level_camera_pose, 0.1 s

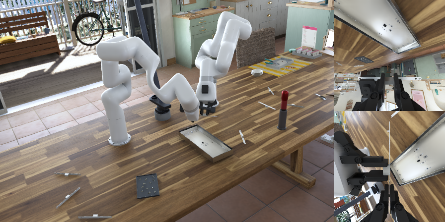R 77 729 1356, 15 71 69, -16 71 -69, 2. L 131 728 1381, -15 70 -70, 98 -1 -21, 17. Camera 920, -4 46 89, 100 8 0
R519682589515571569484571431002 L533682595485570430598499479017

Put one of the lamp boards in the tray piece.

R519682589515571569485571431017 L533682595485570430598499479009
